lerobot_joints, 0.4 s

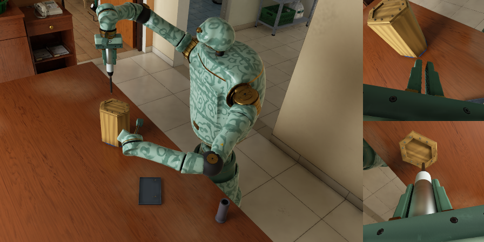R joints 135 31 -102 78 -109 129 -80, 527 -193 420, 0 1 -100, 99 -17 0, 31. L joints 75 37 -66 83 -85 87 -131, 518 79 194, -22 -79 -57, -70 54 -47, 8. Torso joints 278. Base. Camera 835 1080 1133, -38 -69 -62, -90 42 9
{"right_j1.pos": 134.5, "right_j2.pos": 31.1, "right_j3.pos": -101.6, "right_j4.pos": 77.7, "right_j5.pos": -108.6, "right_j6.pos": 128.6, "right_j7.pos": -79.6, "right_grip.pos": 28, "left_j1.pos": 75.3, "left_j2.pos": 37.3, "left_j3.pos": -66.3, "left_j4.pos": 83.0, "left_j5.pos": -84.8, "left_j6.pos": 86.7, "left_j7.pos": -131.1, "left_grip.pos": 7, "t1.pos": 278.2, "forward.pos": 0.0, "left.pos": 0.0, "turn_left.pos": 0.0}

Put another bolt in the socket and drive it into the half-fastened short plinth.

{"right_j1.pos": 133.4, "right_j2.pos": 35.0, "right_j3.pos": -102.7, "right_j4.pos": 80.1, "right_j5.pos": -109.3, "right_j6.pos": 126.8, "right_j7.pos": -80.5, "right_grip.pos": 0, "left_j1.pos": 80.7, "left_j2.pos": 45.0, "left_j3.pos": -75.5, "left_j4.pos": 91.6, "left_j5.pos": -98.8, "left_j6.pos": 89.4, "left_j7.pos": -146.9, "left_grip.pos": 8, "t1.pos": 278.2, "forward.pos": 0.0, "left.pos": 0.0, "turn_left.pos": 0.0}
